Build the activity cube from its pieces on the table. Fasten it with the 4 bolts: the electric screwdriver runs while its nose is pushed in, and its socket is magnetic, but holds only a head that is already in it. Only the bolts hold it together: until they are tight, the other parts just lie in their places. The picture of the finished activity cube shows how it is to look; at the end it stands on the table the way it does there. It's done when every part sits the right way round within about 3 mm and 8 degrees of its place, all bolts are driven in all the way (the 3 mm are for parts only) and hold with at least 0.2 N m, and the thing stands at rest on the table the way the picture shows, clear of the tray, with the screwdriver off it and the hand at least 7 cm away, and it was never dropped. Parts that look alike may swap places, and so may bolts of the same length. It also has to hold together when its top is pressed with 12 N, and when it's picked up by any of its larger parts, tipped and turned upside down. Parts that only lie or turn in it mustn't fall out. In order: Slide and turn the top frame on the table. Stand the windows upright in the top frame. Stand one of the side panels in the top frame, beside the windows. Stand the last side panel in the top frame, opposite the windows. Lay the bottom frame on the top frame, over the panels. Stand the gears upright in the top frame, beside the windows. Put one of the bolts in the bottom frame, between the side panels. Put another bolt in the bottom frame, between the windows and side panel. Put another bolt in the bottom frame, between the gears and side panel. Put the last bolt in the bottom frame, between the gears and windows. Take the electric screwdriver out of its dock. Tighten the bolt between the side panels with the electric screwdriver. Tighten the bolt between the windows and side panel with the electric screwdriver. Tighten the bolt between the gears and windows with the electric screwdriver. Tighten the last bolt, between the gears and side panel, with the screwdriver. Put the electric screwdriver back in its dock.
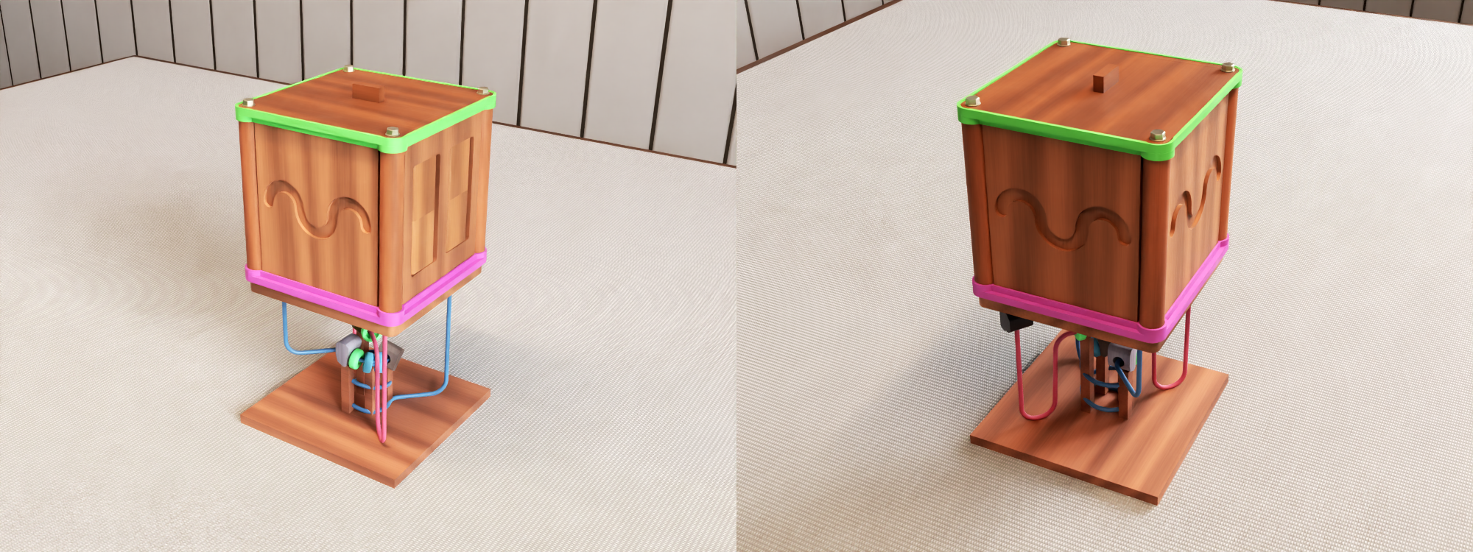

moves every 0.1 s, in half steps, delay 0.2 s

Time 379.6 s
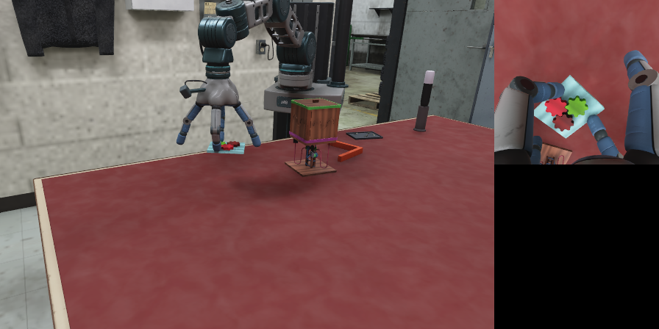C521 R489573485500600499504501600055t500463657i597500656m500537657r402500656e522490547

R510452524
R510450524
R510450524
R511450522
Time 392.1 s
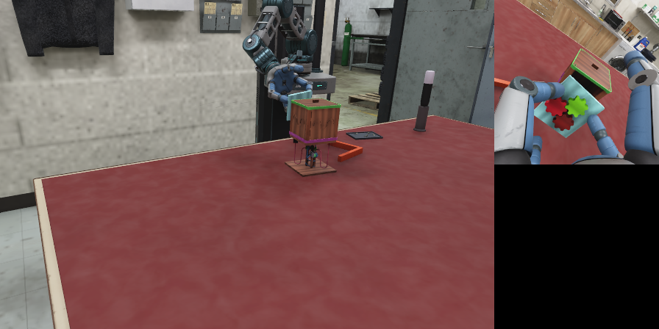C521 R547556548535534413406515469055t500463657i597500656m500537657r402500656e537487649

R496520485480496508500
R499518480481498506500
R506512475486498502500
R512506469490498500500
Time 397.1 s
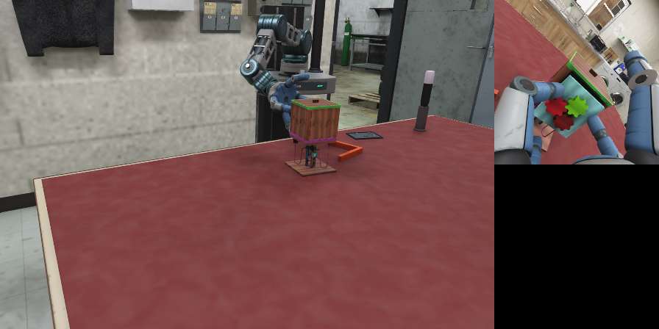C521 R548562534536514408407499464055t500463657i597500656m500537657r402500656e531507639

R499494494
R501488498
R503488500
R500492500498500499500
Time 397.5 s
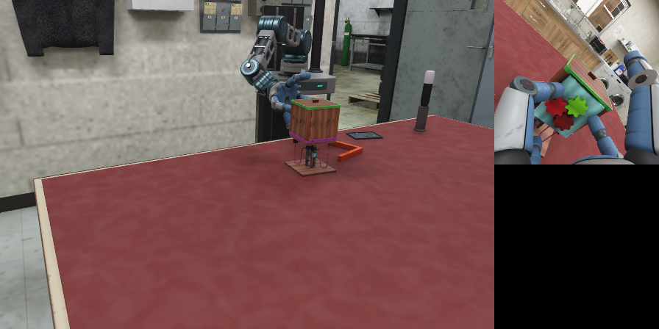C521 R549562532537513408407500463055t500463657i597500656m500537657r402500656e532508638

R501496498495500497500
R500500497491500496500
R502502497489500495500
R502502497488500496500
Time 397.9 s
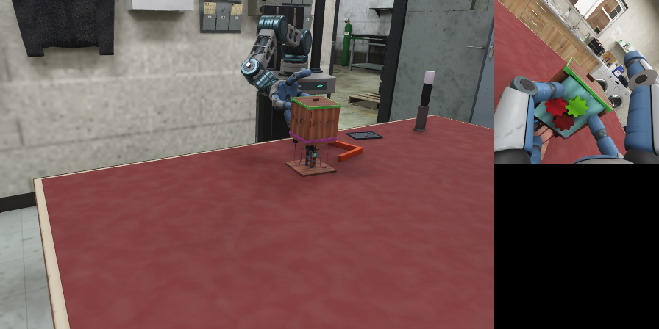C521 R549560532537510408407500463055t500463657i597500656m500537657r402500656e532508638

R501504498490500498500
hold
R500502500
hold
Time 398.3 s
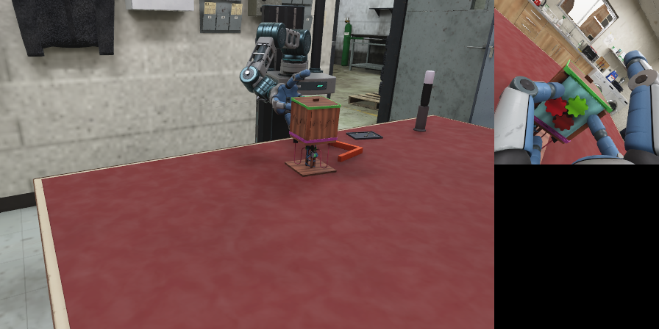C521 R549560531537502407407500463055t500463657i597500656m500537657r402500656e531514637

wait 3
Rt500518493m500471487
Rt500512496i508500496m500480492r492500496
Rt500502499i515500492m500495498r485500491
Rt500495501i520500488m500505500r481500488
Rt500494501m500506501r483500488
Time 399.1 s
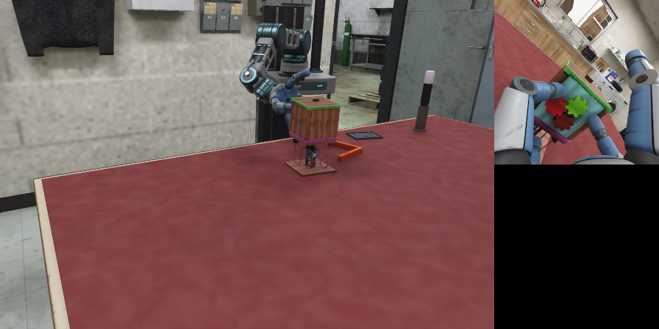C521 R549560531537502407407500463055t500463657i601500654m500537657r398500654e531515637

Rt500494501i511500491m500507501r487500490
Ri507500494
Ri506500495
Rm500504500r498500498
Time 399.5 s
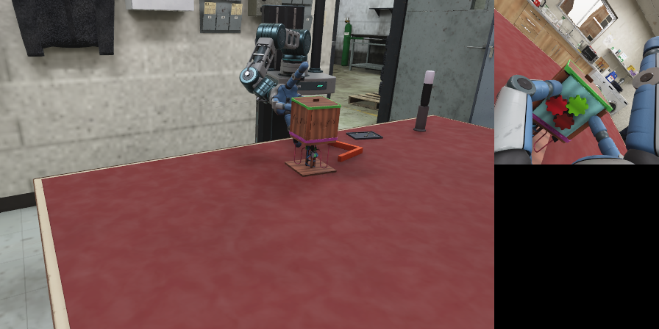C521 R549560531537502407407500463064t500458657i620500642m500541657r379500641e531515637

R499500502
R498500503t500501500m500503501
R495500511
R492500514m500500501
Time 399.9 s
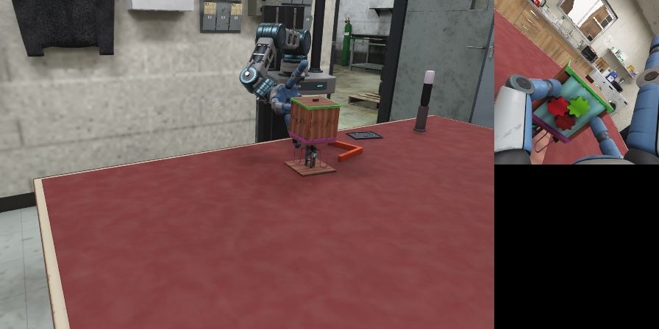C521 R549560532537502407407500463067t500456658i624500638m500543657r376500638e531515637

R494500515
R496500512
Rm500499499
hold
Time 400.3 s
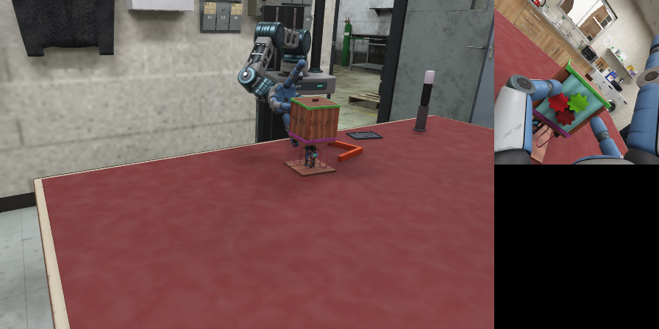C521 R548560534537502407407499463067t500457658i624500638m500544658r376500638e529514638

hold
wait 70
R500502500503500500500t500512500m500489500
R499506502506500502500
R500510503509500504500t500512500m500489500
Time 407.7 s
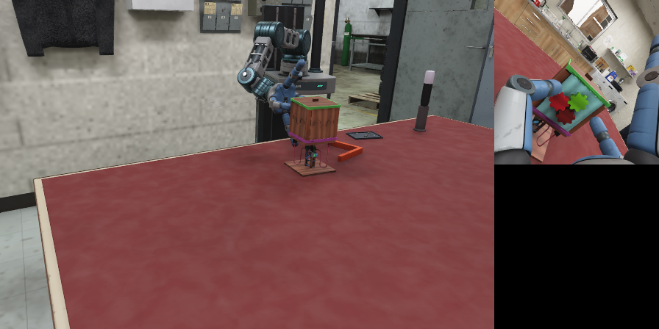C521 R548561535537502407407500463065t500458658i624500638m500542657r376500638e529513639

R502514501514500505500t500511500m500489500
R502518501517500507500t500505500m500490500
R502518501519500508500t500505500m500495500
R502516501519500508500t500501500m500499500
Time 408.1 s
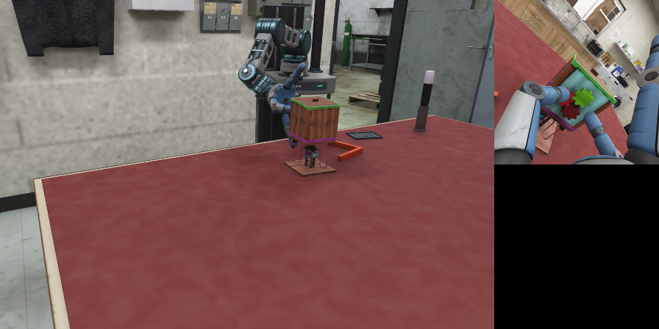C521 R548563535537511408407500463034t500474658i624500638m500528657r376500638e530510639

R503516500517500507500t500507497i499500501m500493497r502500502
R502512497513500506500t500511495i496500504m500485493r506500505
R503506495t500513494i493500506m500481491r507500506
R503500492i493500506m500487494r507500505
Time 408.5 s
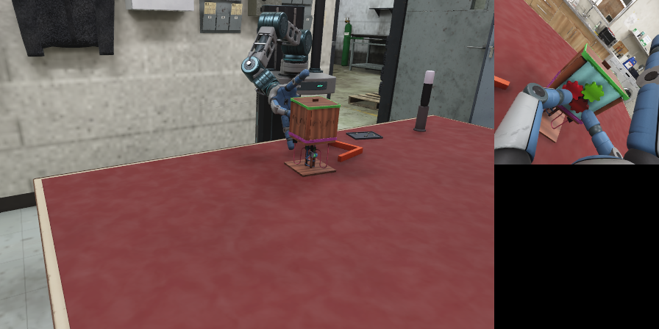C521 R548567535536523410407500463027t500478657i624500638m500524657r376500638e532505639

R503500495t500491505i504500497m500511506r496500496
R503500495t500488506m500515508
hold
R502500497r497500498
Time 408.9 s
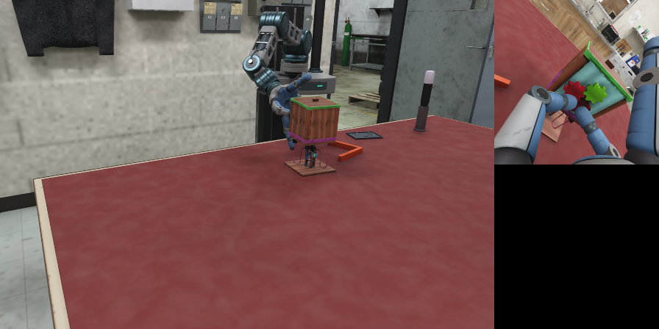C521 R549568534536526410407500463003t500487653i618500643m500510651r382500643e533504639

hold
R501500498
hold
hold
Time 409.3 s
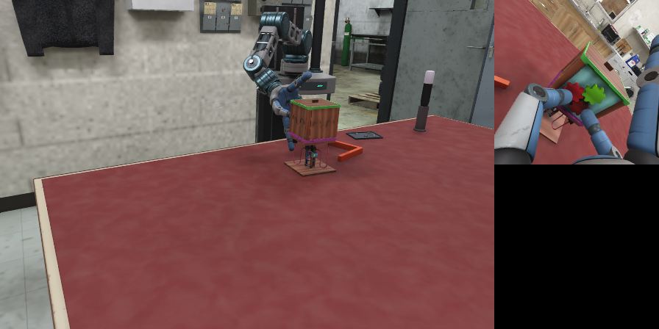C521 R549568533536526410407500463025t500478657i624500638m500522657r376500638e534505639

hold
Rt500499500
hold
R499500502
R498498506
R492494514
R491488520
R489478522
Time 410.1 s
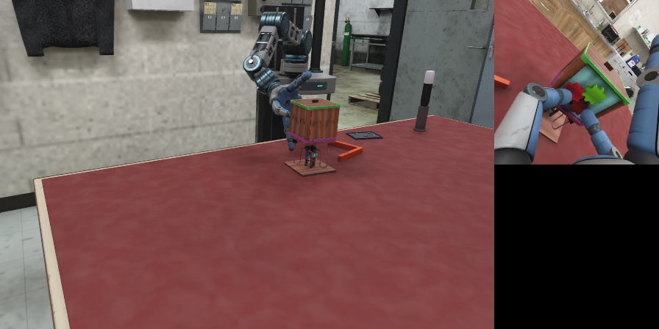C521 R549568534536526410407499463026t500477657i624500638m500522657r376500638e534504639

R491472523
R492476519
R494484513
hold
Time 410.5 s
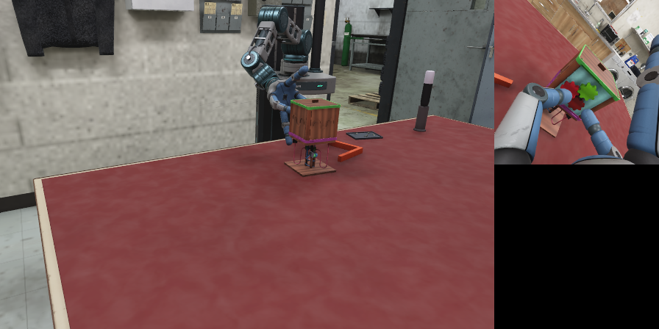C521 R547564538536526410407499463026t500477657i624500638m500522657r376500638e532499642

hold
hold
hold
Re493496500
hold
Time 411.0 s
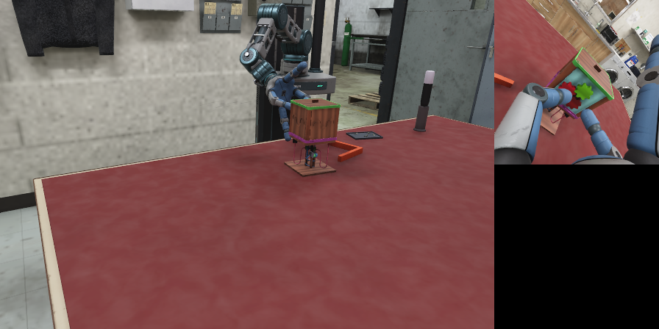C521 R546562540536526410407500463026t500477657i624500638m500522657r376500638e532497643

hold
hold
hold
hold
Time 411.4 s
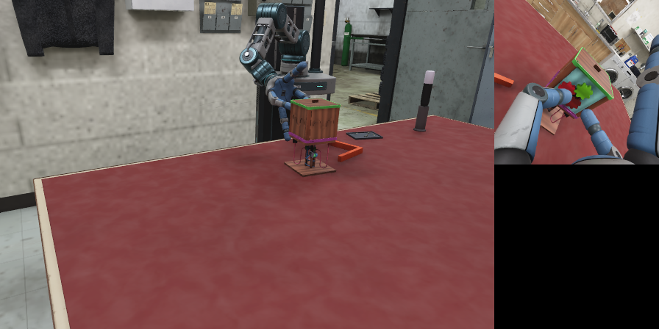C521 R546562540536526410407500463026t500477657i624500638m500522657r376500638e531496643

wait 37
R500498500
R500492500
R500480500e500478500
R502470501
R500472500e500470497
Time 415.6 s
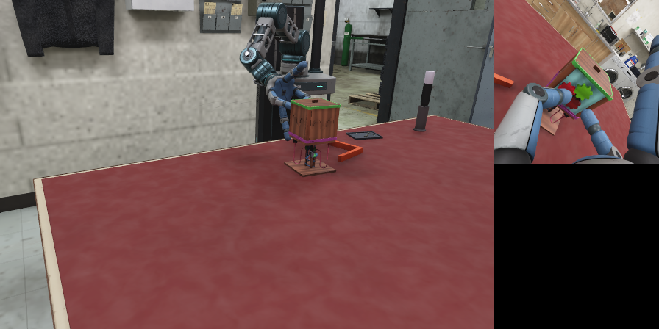C521 R546561540536526410407500463026t500477657i624500638m500522657r376500638e531496643

R500486500
hold
hold
hold
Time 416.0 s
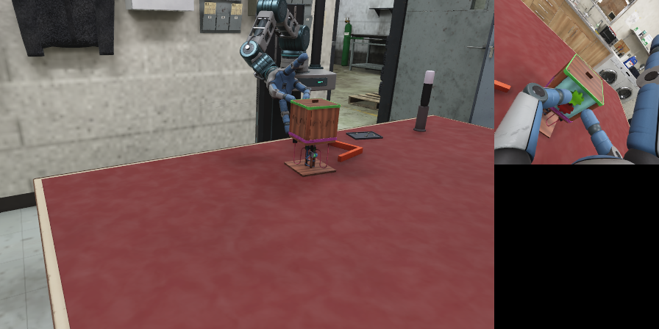C521 R546556540536526410407500463026t500477657i624500638m500522657r376500638e531491643

hold
hold
R497500500 B500500497
R486500502500502500500 B500500488
R462500505500504500500 B500500476
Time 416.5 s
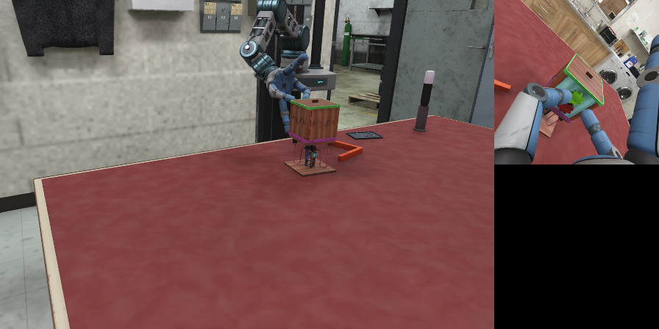C521 R546556540536526410407500463026t500477657i624500638m500522657r376500638e531491643

R437500507500508500500 B500500463
R426500511501510498500 B500500453
R431500515501510498500 B500500445
R440500516500508500500 B500500438
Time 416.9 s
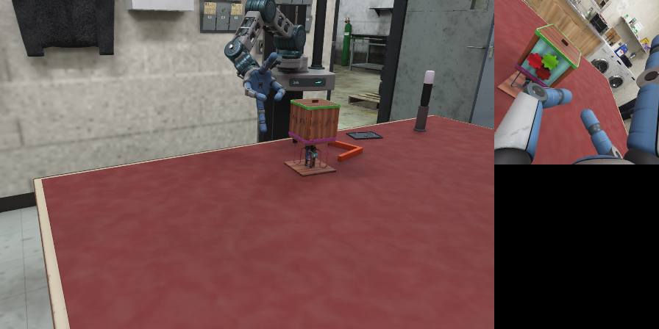C521 R519556544524526406403500475026t500477657i624500638m500522657r376500638e520491647

R449500518500506500500 B500500432
R456498518500506500500 B500500428
R467498516500506500500 B500500425
R478500514 B500500424
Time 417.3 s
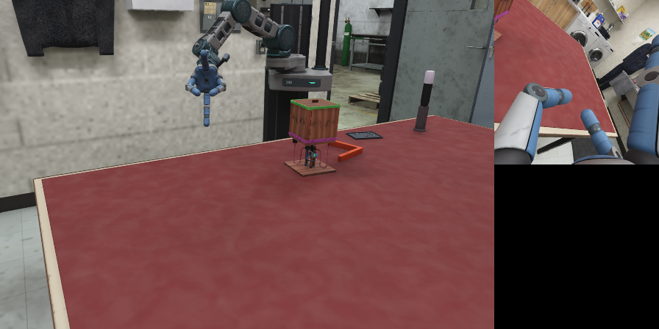C521 R467556563500526403400500500026t500477657i624500638m500522657r376500638e496492662

R489500509 B500500425
R499498502 B500500429
R510498492 B500500434
R520500482500498500500 B500500440
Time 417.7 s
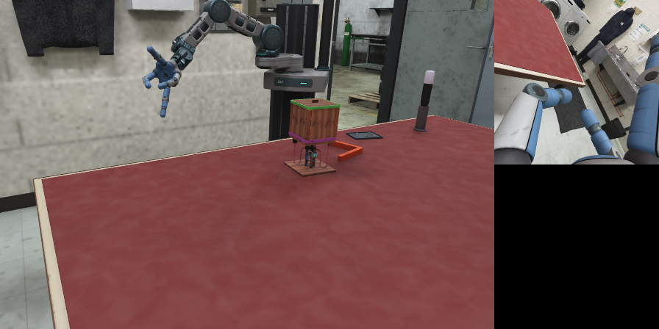C521 R422556594475526407403500526026t500477657i624500638m500522657r376500638e476492683

R526500474500496500500 B500500448
R531500466500494500500 B500500458
R537500458500492500500 B500500468
R543500449500490500500 B500500479
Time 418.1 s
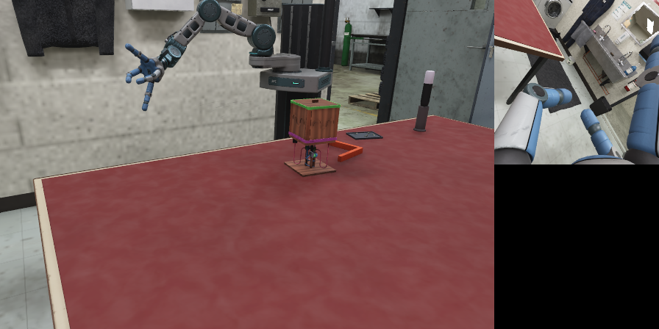C521 R401556617461526412409500540026t500477657i624500638m500522657r376500638e465491699

R546500445500490500500 B501500491
R548500443500490500500 B505500499
R542500451500492500500 B513500501
R524502470 B523500501
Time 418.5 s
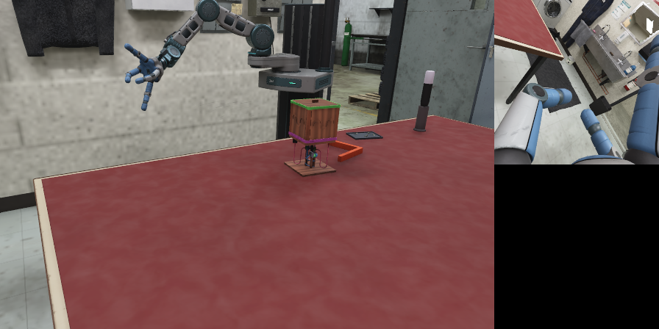C521 R402556615463526411408500539026t500477657i624500638m500522657r376500638e464491700

R510502485500498500500 B534500500
B543500500
B551500499
B557500499
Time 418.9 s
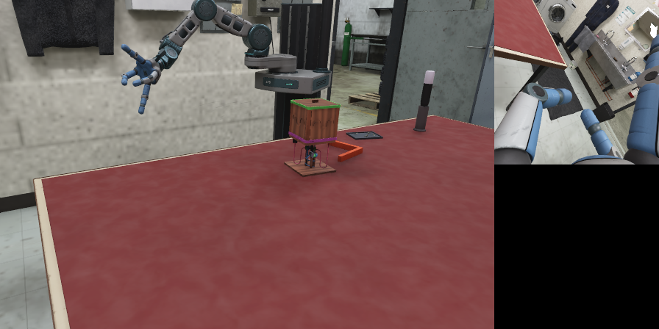C521 R402555598466526410407500536026t500477657i624500638m500522657r376500638e461491686

R498502499 B561500500
B564500500
B565500500
B564500500
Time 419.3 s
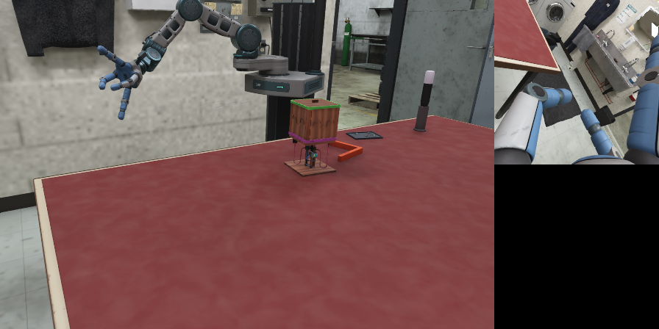C521 R388556576466526410407500536026t500477657i624500638m500522657r376500638e449491665

B561500500
B556500500
B550500500
B543500500
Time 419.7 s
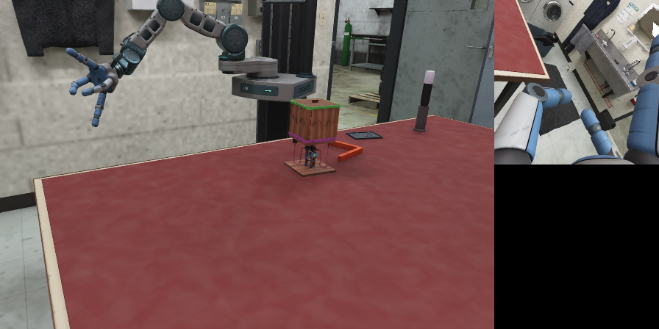C521 R374556551466526410407500536026t500477657i624500638m500522657r376500638e434491640

B534500500
B523500500
B512500500
B504500502
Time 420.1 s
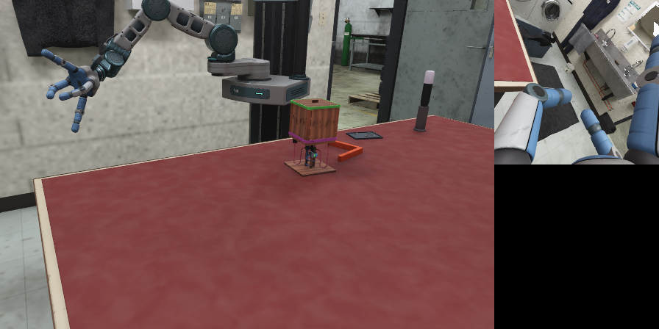C521 R366556537466526410407500536026t500477657i624500638m500522657r376500638e424491623

R509498494500498500500 B500500510
R523498477500496500500 B499500522
R543500457500492500500 B500500534
R551500448502490501500 B500500544
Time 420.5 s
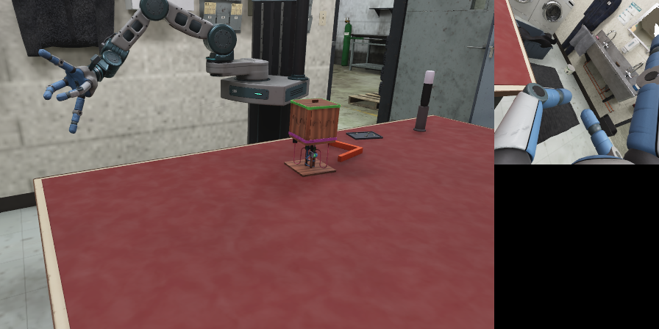C521 R366556533467526409406500535026t500477657i624500638m500522657r376500638e423491620

R551500452500490500500 B500500552
R549498461500492500500 B500500559
R546500469500494500500 B500500565
R543500474499494502500 B499500571
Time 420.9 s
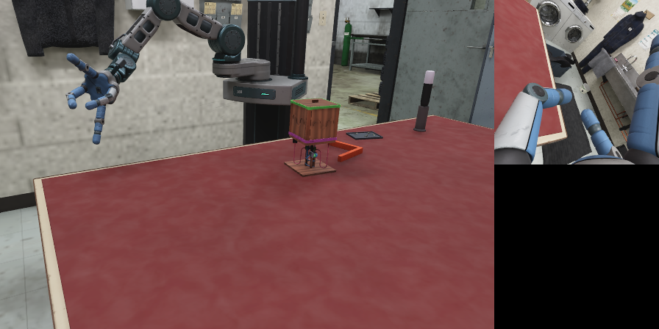C521 R402556502488526404401500512026t500477657i624500638m500522657r376500638e435490602

R537498482499494502500 B500500574
R530498489500496500500 B500500576
R519500494 B500500576
R508500499500498500500 B500500574
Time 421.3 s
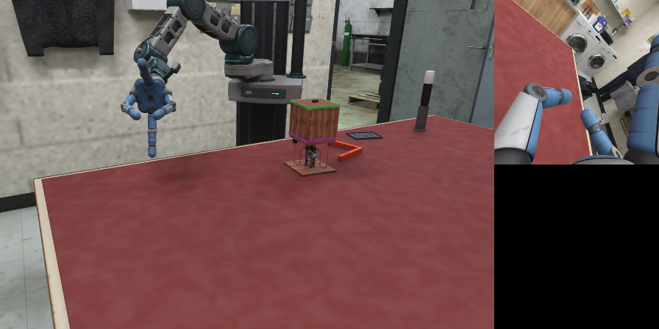C521 R453556476514526404401500486026t500477657i624500638m500522657r376500638e458490582

R496500502500500500500 B500500570
R483502503500502500500 B500500565
R472500505500504500500 B500500558
R461498504500506500500 B500500549
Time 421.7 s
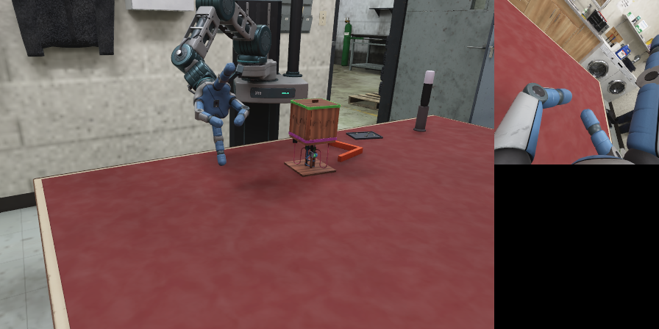C521 R496556467533526409406500466026t500477657i624500638m500522657r376500638e482490570

R449498503500506500500 B500500540
R441500500500508500500 B500500530
R434502500500508500500 B500500519
R428500501500510500500 B500500508
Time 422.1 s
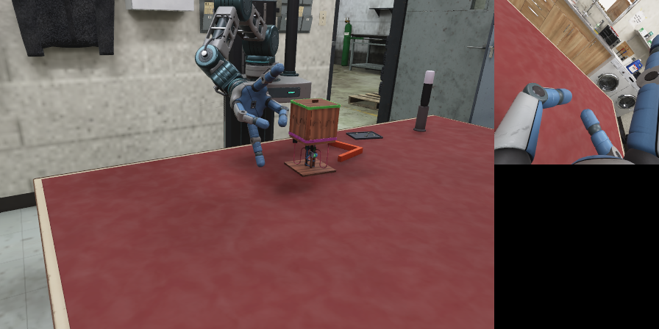C521 R521556465544526414411500455026t500477657i624500638m500522657r376500638e496490566

R430498502500510500500
R443498501500508500500
R466500500
R483500500
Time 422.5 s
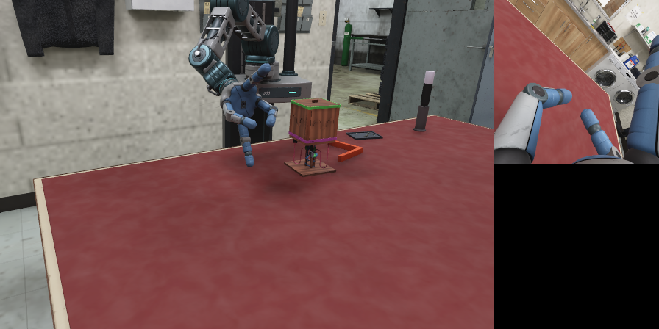C521 R513556465540526412409500459026t500477657i624500638m500522657r376500638e493490567

hold
hold
R503500500
hold
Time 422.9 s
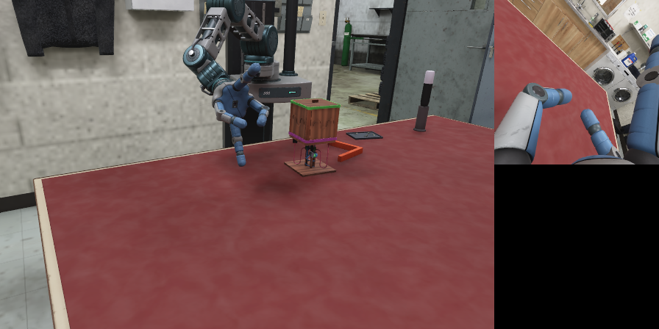C521 R509556465539526412409500459026t500477657i624500638m500522657r376500638e490491568

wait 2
Rt500497501m500504501
Rt500480506m500521506
Rt500458506m500546506
Rt500444500m500557500
Rt500454495m500551494
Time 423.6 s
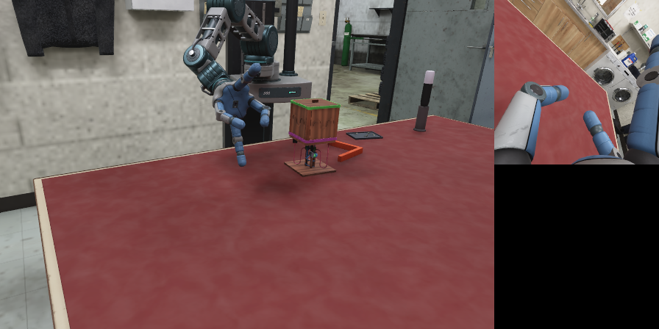C521 R509556465539526412409500459039t500471660i624500638m500528659r376500638e490491568

Rt500471493
hold
hold
Rt500499500
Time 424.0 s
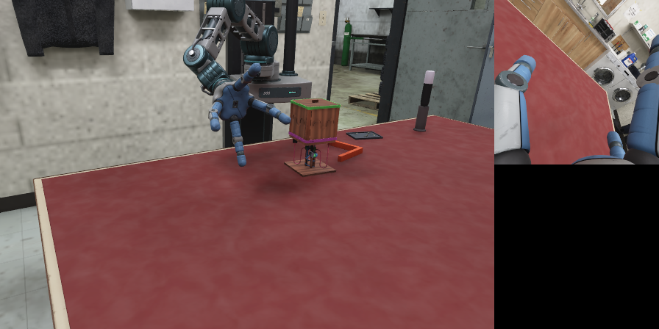C521 R509556465539526412409500459158t500411659i624500638m500588659r376500638e490491568

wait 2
R502498501
R506492509
R512484518t500506500m500494500
R525474534t500512500m500488500
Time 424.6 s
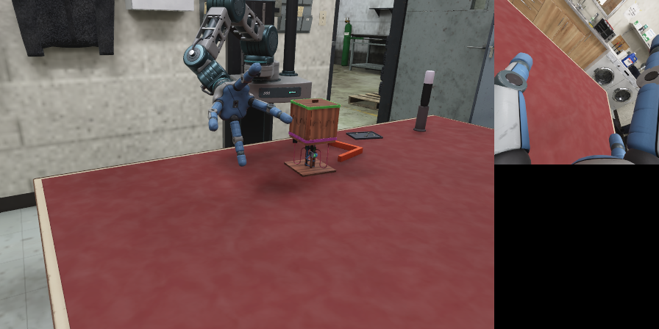C521 R509555466539526412409500459160t500407658i624500638m500593657r376500638e490491568

R539466549t500511500m500488500
R549462562t500511500m500489500
R553466567t500511500m500489500
R558472570502498504500t500511500m500489500
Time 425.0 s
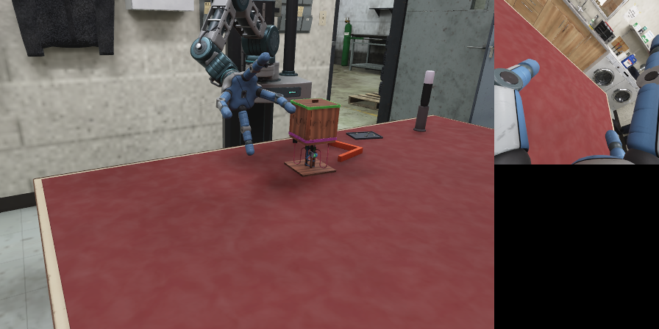C521 R516550474539526412409500460143t500419658i624500638m500581658r376500638e494483571

R561478573506498509500t500511500m500489500
R565478575510496517500t500511500m500489500
R567480574513492524500t500511500m500489500
R569484576518490530500t500511500m500489500
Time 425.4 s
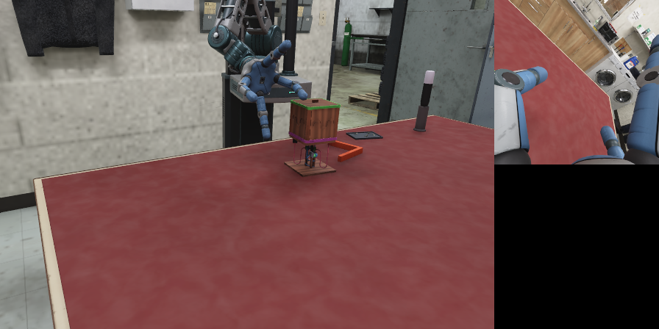C521 R528544489538530413409497459116t500433658i624500638m500568658r376500638e502470580

R568490577522488535500t500511500m500489500
R567492579522486538500t500512500m500488500
R561496580525486537500t500512491m500488499
R560496579526486536500t500513479m500488489
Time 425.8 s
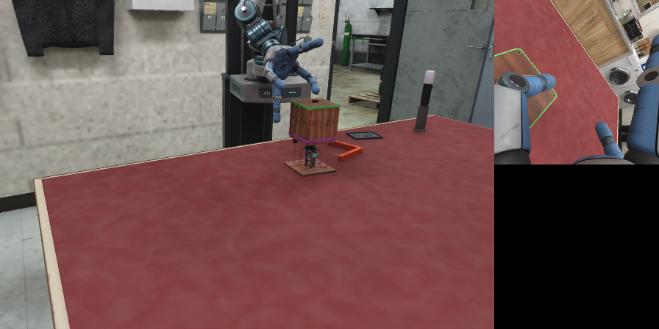C521 R541541504536546419414484452092t500446658i624500638m500557658r376500638e520457598

R564498579525484534500t500513472m500488479
R565500578525482534500t500511479m500487472
R565502578526480533500t500510490m500489479
R565504578525480530500t500510497m500489488
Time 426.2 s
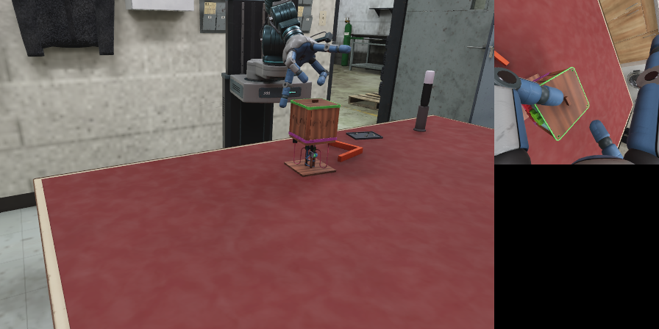C521 R554541521530568433425473439058t500464638i624500638m500541648r376500638e536452619

R562508578526478528500t500512499m500490496
R562512578526478528500t500512500m500487499
R562514578528478527500t500507500m500488500
R564516577529476525500t500505500m500489500
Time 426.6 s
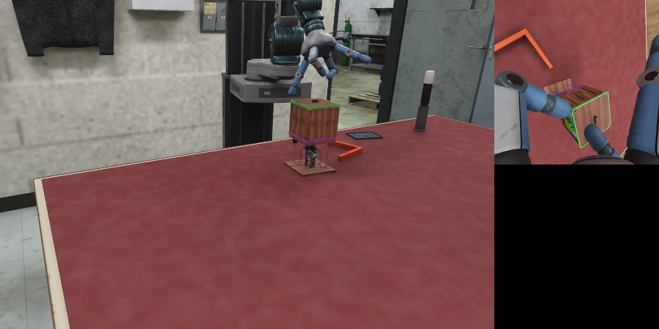C521 R569543540521586453445471422027t500480627i624500638m500526628r376500638e543452631

R562518575529474525500t500502499m500498498r501500501
R560520574530474524500t500507496i497500502m500494494r504500503
R563522574529474521500t500509493i494500505m500490490r507500506
R563526571527476517500i493500506r507500506
